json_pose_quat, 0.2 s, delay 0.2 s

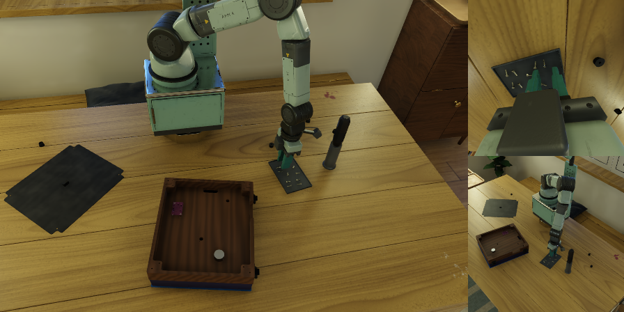R 263 308 32, 0 -4 -100, -100 -9 0, 25. Camera 1063 -76 973, -66 17 -73, 20 98 5
{"arm": {"position": [0.263, 0.308, 0.032], "rotation": [0.012, 0.739, -0.674, 0.014], "gripper": 0.025}}

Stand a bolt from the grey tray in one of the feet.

{"arm": {"position": [0.264, 0.308, 0.026], "rotation": [0.012, 0.736, -0.677, 0.014], "gripper": 0.012}}
